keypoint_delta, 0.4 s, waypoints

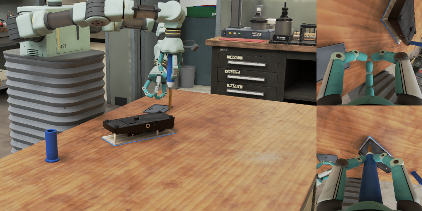R 52 340 1738, -2 100 1, -74 -1 -67, 22, tips 0 -17 146, 18 8 146, -17 11 146. L -17 489 1980, -17 78 -60, 18 -57 -80, 12, tips 0 14 133, 12 -7 133, -12 -7 133. Base. Camera 576, 0 26 97, 100 0 0

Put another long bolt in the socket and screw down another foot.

R501499501489500488512500509t501524486i467483475m533482476 L511494515526537544489517545t500500500i500500500m500500500 B500500500
